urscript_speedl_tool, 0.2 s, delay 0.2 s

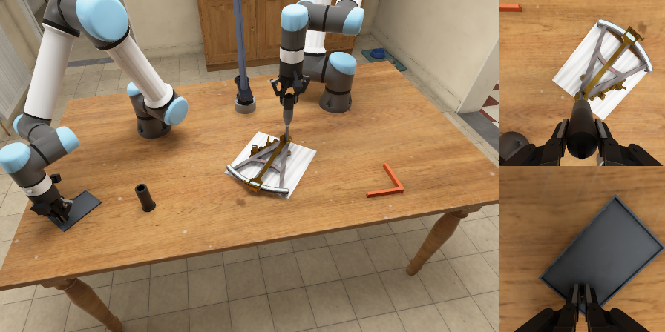R -651 836 592, -1 100 -1, 99 1 13, 7. L 119 621 923, 0 100 0, -99 0 -17, 37. Camera 1625, -2 72 69, 100 3 0

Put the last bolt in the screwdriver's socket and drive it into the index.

speedl(in_tool([0.000, 0.000, 0.000, 0.00, 0.00, 0.00]), a=5) # right
rq_move(255) # right
speedl(in_tool([0.001, 0.000, 0.004, 0.00, 0.00, 0.00]), a=5) # left
rq_move(175) # left
